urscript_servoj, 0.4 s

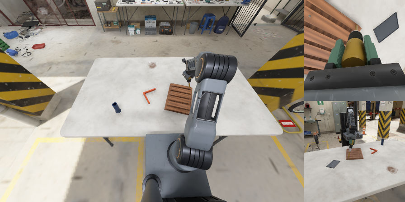R joints 13 38 92 -18 25 151, 626 -153 196, 40 -23 -89, 43 -81 40, 37. Torso joints 518. Base. Camera 10 165 773, 55 -2 -83, -3 -100 0
servoj([0.2256, 0.6547, 1.6028, -0.3085, 0.4338, 2.6348])
rq_move(153)
set_torso([0.518])
set_base([0.000, 0.000, 0.0000])

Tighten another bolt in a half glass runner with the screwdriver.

servoj([0.2269, 0.6157, 1.6450, -0.3232, 0.4309, 2.6467])
rq_move(180)
set_base([0.000, 0.000, -0.0004])
